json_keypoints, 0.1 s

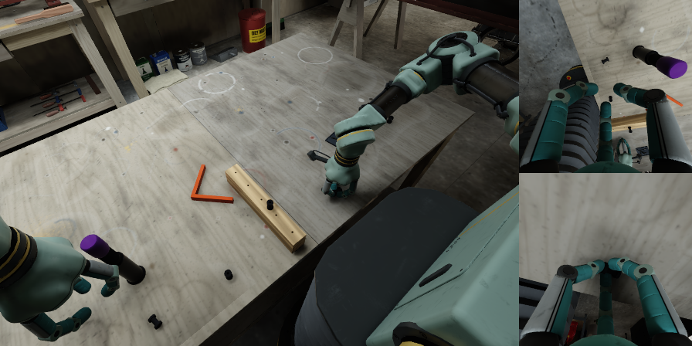R 369 -174 17, 0 0 -100, -16 -99 0, 8, tips 0 -10 146, 12 6 147, -11 7 147. L 388 408 258, 0 0 -100, 96 28 0, 27, tips 0 22 146, 19 -10 146, -19 -10 146. Base. Camera 151 245 661, 51 -35 -78, -61 -79 -5
{"right": {"points": [369.3, -174.1, 136.9, 371.1, -160.1, 16.9, 366.6, -188.1, 16.9], "thumb": [0.0, -9.8, 146.0], "index": [12.0, 6.2, 146.9], "middle": [-11.3, 6.9, 146.6]}, "left": {"points": [388.7, 408.6, 378.5, 410.9, 414.9, 258.4, 365.4, 401.8, 258.6], "thumb": [0.0, 22.3, 146.4], "index": [18.8, -10.3, 146.1], "middle": [-18.7, -10.3, 146.1]}, "base": [0.0, 0.0, 0.000]}

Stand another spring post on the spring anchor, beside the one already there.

{"right": {"points": [367.8, -174.8, 174.7, 368.5, -162.1, 55.0, 365.5, -181.9, 54.5], "thumb": [0.0, -6.6, 144.4], "index": [4.3, 2.9, 143.4], "middle": [-4.8, 5.1, 143.6]}, "left": {"points": [388.7, 408.5, 378.6, 411.1, 414.9, 258.5, 365.3, 401.7, 258.7], "thumb": [0.0, 22.4, 146.4], "index": [19.0, -10.5, 146.2], "middle": [-19.0, -10.5, 146.2]}}
